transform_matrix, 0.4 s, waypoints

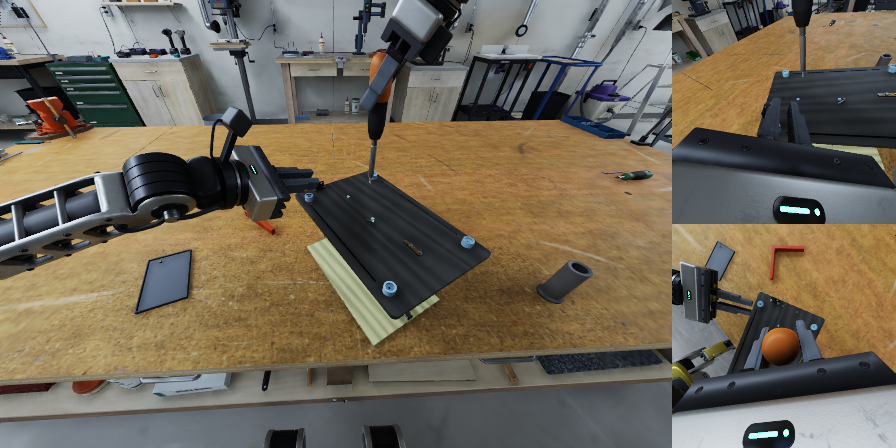R 520 -76 354, 21 44 -87, 90 -43 0, 34. L 473 34 236, 59 -74 -32, -80 -49 -34, 12. Base. Head -2 42. Camera 124 -3 444, 74 -3 -67, -3 -100 0
right matrix: 0.379 0.902 0.208 0.520 0.786 -0.432 0.441 -0.076 0.488 -0.004 -0.873 0.354; gripper: 0.034
left matrix: -0.094 -0.800 0.592 0.473 -0.457 -0.494 -0.740 0.034 0.885 -0.340 -0.319 0.236; gripper: 0.012
base: 0.000 0.000 0.000
head: -0.034 0.734

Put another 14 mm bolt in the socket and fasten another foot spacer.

right matrix: 0.379 0.901 0.213 0.577 0.786 -0.435 0.440 -0.096 0.489 0.001 -0.872 0.346; gripper: 0.025
left matrix: -0.118 -0.780 0.614 0.516 -0.811 -0.281 -0.513 0.113 0.573 -0.558 -0.600 0.256
base: -0.001 0.000 0.000
head: -0.035 0.734
